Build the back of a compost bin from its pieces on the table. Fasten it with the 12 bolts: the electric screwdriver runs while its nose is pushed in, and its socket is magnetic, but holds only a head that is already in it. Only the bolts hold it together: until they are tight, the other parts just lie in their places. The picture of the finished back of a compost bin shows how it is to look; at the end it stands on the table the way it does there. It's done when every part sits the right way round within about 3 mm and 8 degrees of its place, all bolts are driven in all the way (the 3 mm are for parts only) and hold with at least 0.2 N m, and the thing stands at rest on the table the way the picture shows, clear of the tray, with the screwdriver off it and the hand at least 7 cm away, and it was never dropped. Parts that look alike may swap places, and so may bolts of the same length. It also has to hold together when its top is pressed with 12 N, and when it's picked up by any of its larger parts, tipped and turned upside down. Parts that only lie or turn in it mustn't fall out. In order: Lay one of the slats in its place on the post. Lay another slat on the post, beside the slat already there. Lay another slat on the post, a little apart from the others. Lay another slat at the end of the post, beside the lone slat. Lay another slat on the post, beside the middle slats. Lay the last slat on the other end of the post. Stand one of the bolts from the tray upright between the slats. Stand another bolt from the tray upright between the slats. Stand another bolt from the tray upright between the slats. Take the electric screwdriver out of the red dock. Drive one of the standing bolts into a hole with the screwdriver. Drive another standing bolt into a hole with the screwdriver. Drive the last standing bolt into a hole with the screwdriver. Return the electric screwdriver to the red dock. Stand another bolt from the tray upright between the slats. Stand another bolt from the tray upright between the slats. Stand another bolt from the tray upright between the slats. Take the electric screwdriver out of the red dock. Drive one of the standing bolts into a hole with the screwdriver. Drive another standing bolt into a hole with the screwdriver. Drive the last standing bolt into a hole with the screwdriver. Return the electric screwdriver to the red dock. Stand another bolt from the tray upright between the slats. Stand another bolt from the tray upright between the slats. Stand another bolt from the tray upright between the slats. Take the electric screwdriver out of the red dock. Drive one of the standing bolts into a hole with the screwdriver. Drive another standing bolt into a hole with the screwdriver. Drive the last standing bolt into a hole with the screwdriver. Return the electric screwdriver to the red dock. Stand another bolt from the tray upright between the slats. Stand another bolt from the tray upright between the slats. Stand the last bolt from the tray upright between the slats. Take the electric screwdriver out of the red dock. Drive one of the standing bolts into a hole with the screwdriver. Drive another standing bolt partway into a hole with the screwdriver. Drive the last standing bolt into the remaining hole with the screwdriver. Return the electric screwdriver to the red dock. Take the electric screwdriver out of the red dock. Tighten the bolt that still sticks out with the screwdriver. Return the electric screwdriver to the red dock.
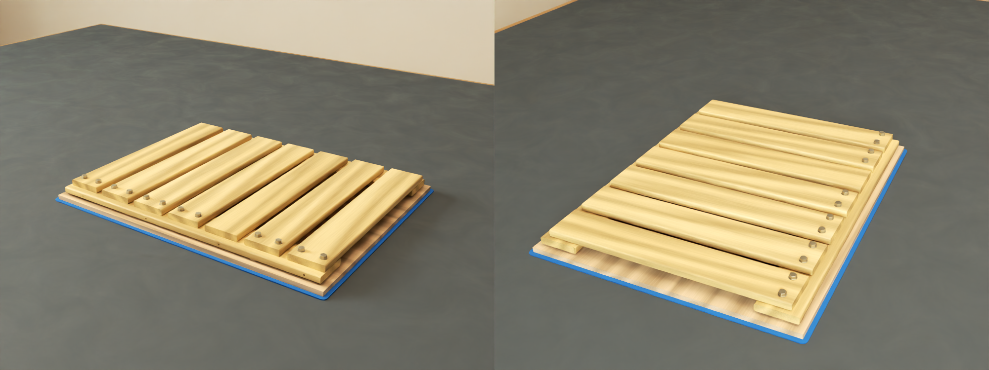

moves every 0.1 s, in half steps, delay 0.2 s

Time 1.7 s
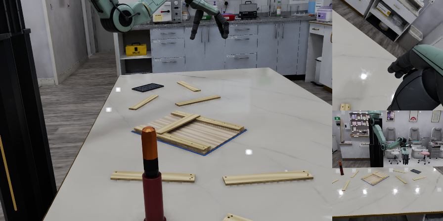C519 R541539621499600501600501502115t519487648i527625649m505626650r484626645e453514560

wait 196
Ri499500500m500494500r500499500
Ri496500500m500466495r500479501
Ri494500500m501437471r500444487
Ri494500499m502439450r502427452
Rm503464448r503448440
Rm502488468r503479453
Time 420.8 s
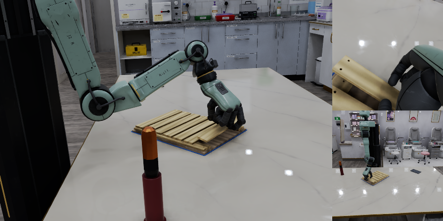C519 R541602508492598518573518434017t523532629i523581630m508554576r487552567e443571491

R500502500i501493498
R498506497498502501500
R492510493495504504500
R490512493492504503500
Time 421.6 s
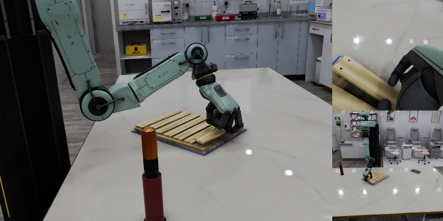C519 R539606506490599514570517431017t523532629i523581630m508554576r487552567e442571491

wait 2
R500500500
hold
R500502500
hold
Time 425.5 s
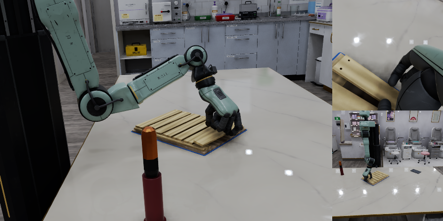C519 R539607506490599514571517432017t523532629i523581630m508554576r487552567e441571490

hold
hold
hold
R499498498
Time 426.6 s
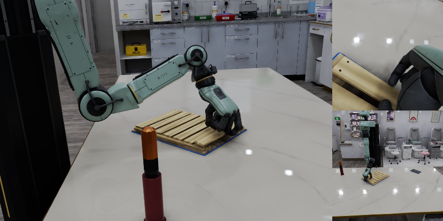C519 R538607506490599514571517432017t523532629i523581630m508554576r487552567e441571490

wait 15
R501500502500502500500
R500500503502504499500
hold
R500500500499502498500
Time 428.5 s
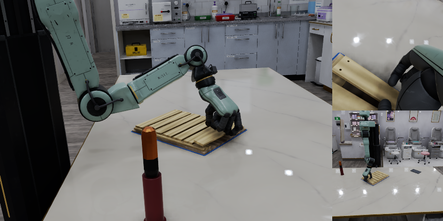C519 R539607506490599514570517431017t523532629i523580630m508554576r487552567e441571490

hold
R500498500500500500500
hold
hold
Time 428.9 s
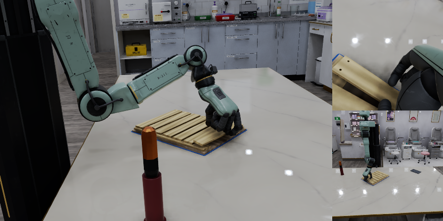C519 R539607506491599514570516430017t523532629i523580630m508554576r487552567e441571490

hold
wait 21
R500504500e503510500
R500508500
hold
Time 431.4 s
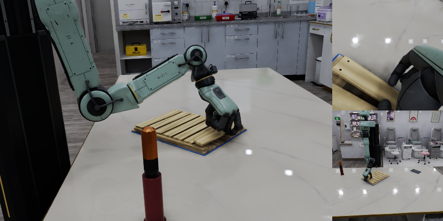C519 R539607506491599514570516430017t523532629i523580630m508554576r487552567e441572491

hold
Rt501508497
Rt500508497
hold
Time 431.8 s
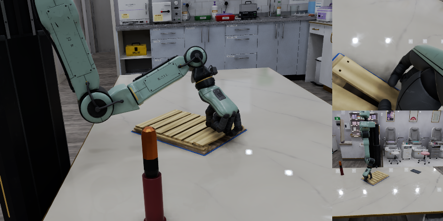C519 R539607506491599514570516430016t523532629i523579630m508554576r487552567e441573491

hold
Ri500497500
Rt500501500
Rt500499501i500500501m500499502r500499502
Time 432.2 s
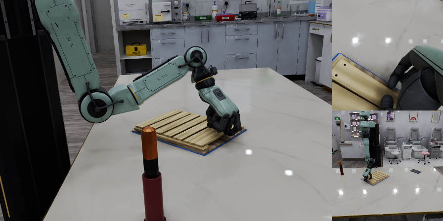C519 R539607506491599514570516430005t523540626i524574628m508554576r487552567e441573491

Rt499495502i499505502m500498507r500498506
Rt499492502i499508502m500499508r500497511
Rt500492502i499507502m500498510
Rt500495501m500500507r500499506
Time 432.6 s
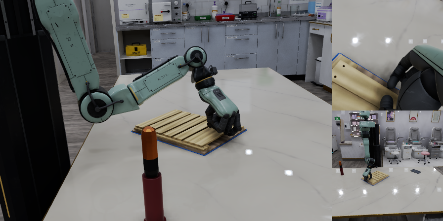C519 R539607506491599514570516430010t522536628i524577630m508553582r487550573e441573491

Rt500499500i500501500m500500505r500500503
Rt500498500i500502500
Rt500499500i500501500
Rt500497500i499504500
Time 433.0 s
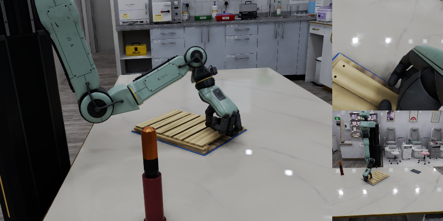C519 R539608506491599514570516430017t522531629i523582631m508552589r487549580e441573491

hold
Rt500498500
hold
R498498501t500496500i500503500
R498494504t499494500i499505500
R496494505
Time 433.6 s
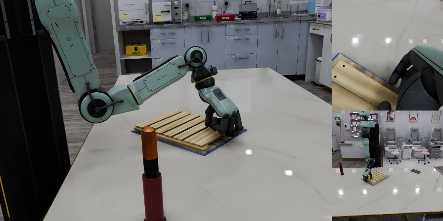C519 R539607506491599514570516430021t522528629i522585631m508552590r487549580e441573491

R495498504t500497500
R495500504
R495500504
R497500502
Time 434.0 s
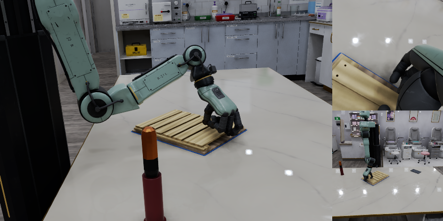C519 R538607507491599514570516430029t522523629i522590631m508552590r487549580e441573491

R497500502
R497500502
R497500502
R497500502
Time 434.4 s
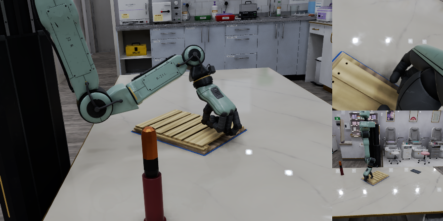C519 R537607508491599514570516430029t522523629i522590631m508552590r487549580e440573491

R497500502
R498498501
R500496500
R505494494
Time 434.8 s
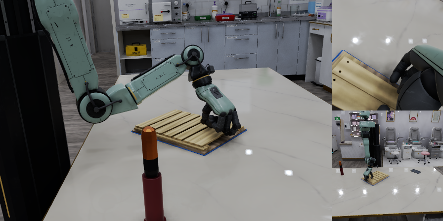C519 R536607508491599514570516430029t522523629i522590631m508552590r487549580e440573491

R512492489
R514486492
R516480498
R518476501
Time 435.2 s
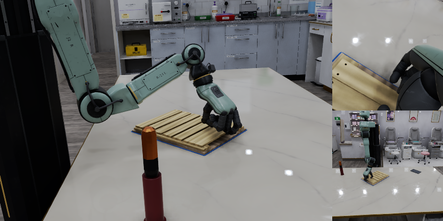C519 R538605507491599514570516430030t522523629i522590631m508552590r487549580e442572491

R517474502
R511482504
R504494502
hold
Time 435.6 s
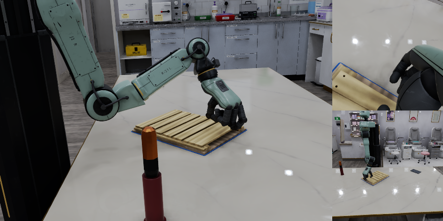C519 R542600507491599514570516430030t522523629i522590631m508552590r487549580e447571492

hold
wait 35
R503502508496500495500
R511504517490498490500
R515508526483496485500
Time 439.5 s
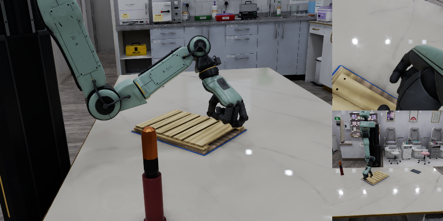C519 R542599507491599514570516430030t522523629i522590631m508552590r487549580e446571493

R521510534477496480500
R521512534477496480500
R519512531480496480500
R513512520485498484500
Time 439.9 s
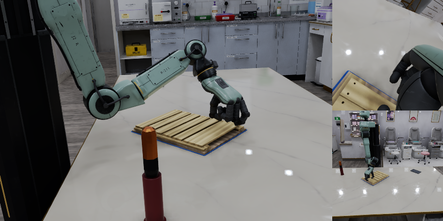C519 R546602513503600499572497431030t522523629i522590631m508552590r487549580e445571496

R506512511493498490500
R501512504
R500514500
R500510500
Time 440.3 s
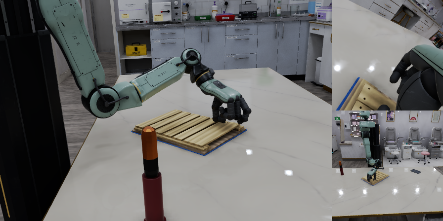C519 R549604517513599490573484433030t522523629i522590631m508552590r487549580e443571497

hold
hold
hold
hold
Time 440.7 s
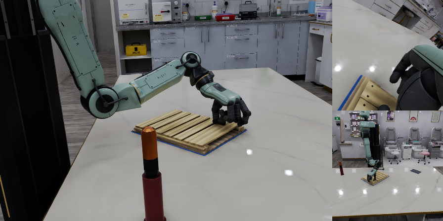C519 R549606517513599490573484433030t522523629i522590631m508552590r487549580e443572497

hold
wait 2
R500502500
hold
hold
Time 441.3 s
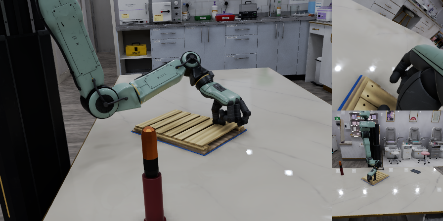C519 R549606517513599490573484433030t522523629i522590631m508552590r487549580e443572497

R500502500
hold
R502502499
hold
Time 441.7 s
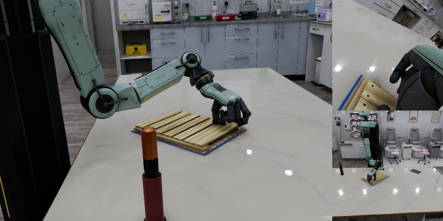C519 R549606517513599490573484433030t522523629i522590631m508552590r487549580e443572497

R502500496
R502500496
R503502498
R503500498
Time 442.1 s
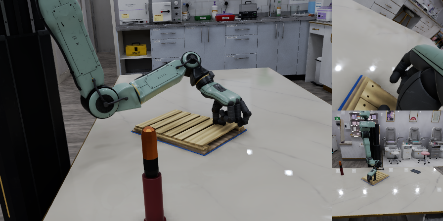C519 R550606516513599491573484433030t522523629i522590631m508552590r487549580e443572497

R503500498
R503502498
R503502498
R503500498
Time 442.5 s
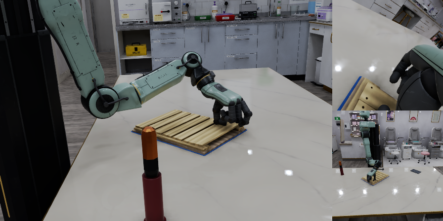C519 R550606516513599490573484433030t522523629i522590631m508552590r487549580e444571497

hold
R503502498
hold
R502500496
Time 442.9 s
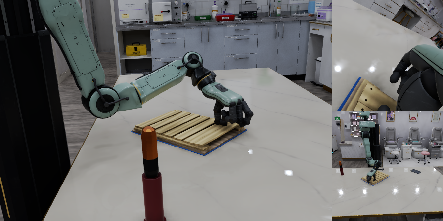C519 R551606515513599490573484433030t522523629i522590631m508552590r487549580e444571497

hold
R503502498
hold
R503500498
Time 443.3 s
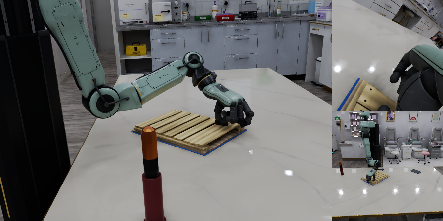C519 R551606515513599490573484433030t522523629i522590631m508552590r487549580e444571497

R503500498
R503502498
hold
R502500499
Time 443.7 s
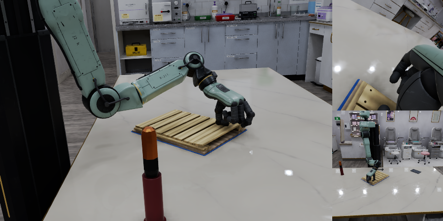C519 R552606514513599491573484433030t522523629i522590631m508552590r487549580e445571497

hold
hold
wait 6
R499494498
R496486498
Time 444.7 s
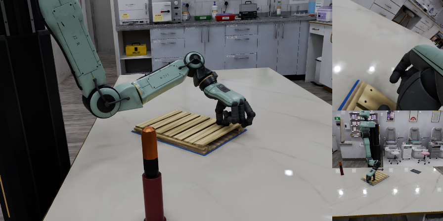C519 R552606514513599490573484433030t522523629i522590631m508552590r487549580e445571497

R487482492504500505500
R475482487507500510500
R464484482511500512500
R457486483512500513500
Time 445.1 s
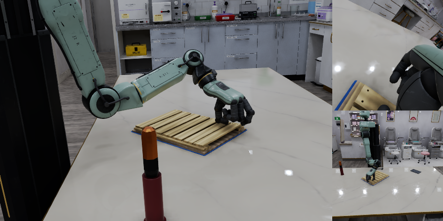C519 R550603513510599492573487433030t522523629i522590631m508552590r487549580e444572495

R463486485510500513500
R473490488507500510500
R485496494505500506500
hold
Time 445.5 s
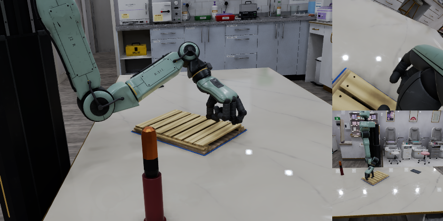C519 R541600510502600501574499433030t522523629i522590631m508552590r487549580e440573493

hold
hold
hold
hold
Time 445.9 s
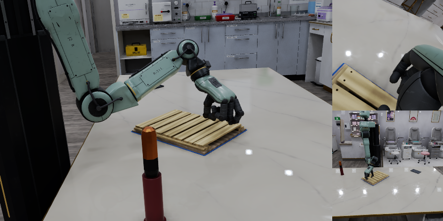C519 R540600510500600502574501433030t522523629i522590631m508552590r487549580e440573492

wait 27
R508502504498500497500
R522508513491502492500
R534514522488502487500
R541518527486500485500
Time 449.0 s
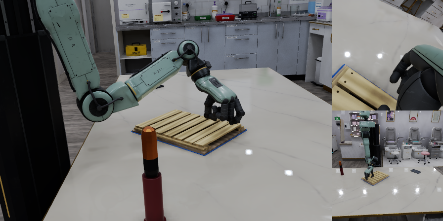C519 R542601511503600499573497432030t522523629i522590631m508552590r487549580e441572494

R535518523488500487500
R521514514493500490500
R506512505498500494500
R501512502
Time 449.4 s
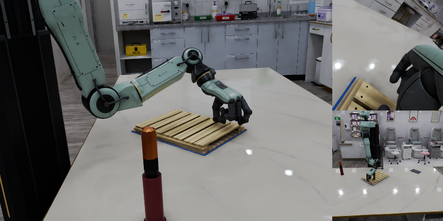C519 R550604515512599490572485433030t522523629i522590631m508552590r487549580e444571497

R500510500
hold
hold
hold
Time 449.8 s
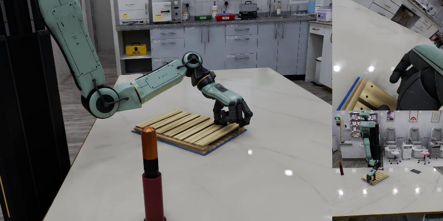C519 R550606515513599490572484433030t522523629i522590631m508552590r487549580e444571497

hold
hold
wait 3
R500502500
hold
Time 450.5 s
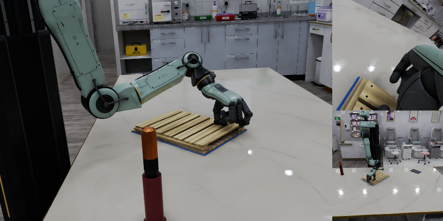C519 R550606515513599490572484433030t522523629i522590631m508552590r487549580e444571496

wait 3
R502500499
R503500498
hold
R502502499
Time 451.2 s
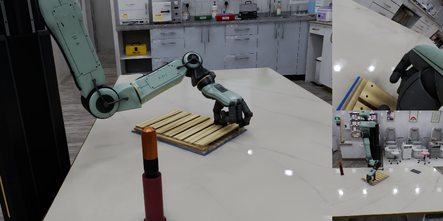C519 R550606515513599490572484433030t522523629i522590631m508552590r487549580e444571496

R503502498
R502500496
hold
R502500499
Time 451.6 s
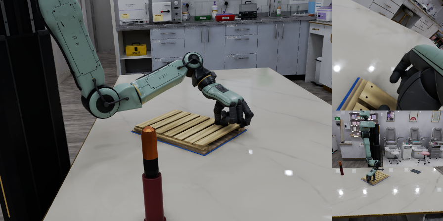C519 R551606515513599490572484433030t522523629i522590631m508552590r487549580e444571496

R503502498
R503502498
R503500498
R503500498
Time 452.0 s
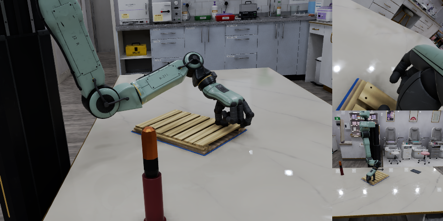C519 R551606514513599490572484433030t522523628i522590631m508552590r487549580e444571496

hold
R503502498
R503500498
hold
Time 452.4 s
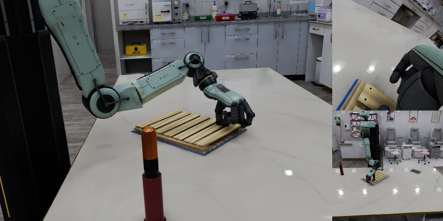C519 R552606514513599490572484433030t522523629i522590631m508552590r487549580e445571496

R502502499
hold
hold
hold
hold
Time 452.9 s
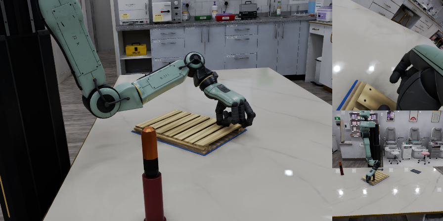C519 R552606514513599491572484433030t522523629i522590631m508552590r487549580e445571496

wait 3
R500498500
R500492500
R495486496501500502500
R483482491505500506500
R471480485507500510500
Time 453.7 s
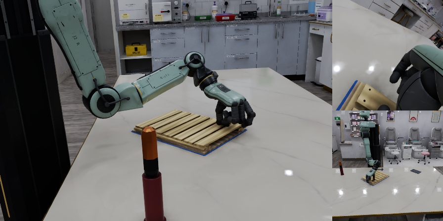C519 R552605513513599491572484433030t522523629i522590631m508552590r487549580e445571496

R463482481510500513500
R463486481512500513500
R469488483511500512500
R479492489506500508500
